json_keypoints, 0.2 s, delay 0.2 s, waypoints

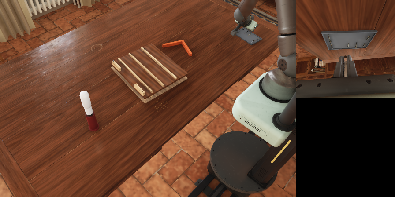R 399 -360 78, -2 -70 -72, 100 -4 1, 6. Base. Camera -113 934 963, 47 -43 -77, -68 -73 0
{"arm": {"points": [401.9, -276.6, 164.0, 386.0, -359.8, 78.0, 412.0, -361.0, 78.2]}, "base": [0.0, 0.0, 0.000]}

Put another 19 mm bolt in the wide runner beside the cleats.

{"arm": {"points": [418.7, -244.2, 190.7, 406.6, -319.8, 97.7, 426.6, -320.7, 98.0]}, "base": [0.0, 0.6, 0.000]}
